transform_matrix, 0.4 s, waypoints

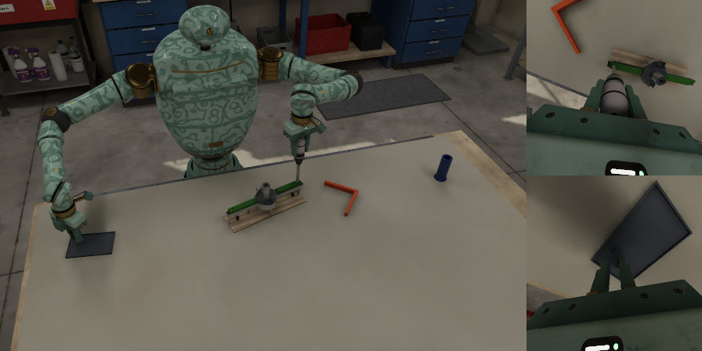R 465 -536 30, 0 0 -100, 70 71 0, 17. L 447 245 220, 1 0 -100, 25 -97 0, 36. Base. Camera 1556 -194 1159, -72 20 -66, 27 96 0
right matrix: -0.714 0.700 0.001 0.465 0.700 0.714 -0.002 -0.536 -0.002 -0.001 -1.000 0.030; gripper: 0.017
left matrix: 0.969 0.247 0.011 0.447 0.247 -0.969 0.004 0.245 0.011 -0.001 -1.000 0.220; gripper: 0.036
base: 0.000 0.000 0.000

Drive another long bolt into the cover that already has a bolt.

right matrix: -0.707 0.707 0.002 0.465 0.707 0.707 -0.001 -0.536 -0.001 0.001 -1.000 0.029
left matrix: 0.969 0.248 0.002 0.446 0.248 -0.969 -0.007 0.245 0.000 0.007 -1.000 0.218; gripper: 0.026
base: 0.000 -0.001 0.000
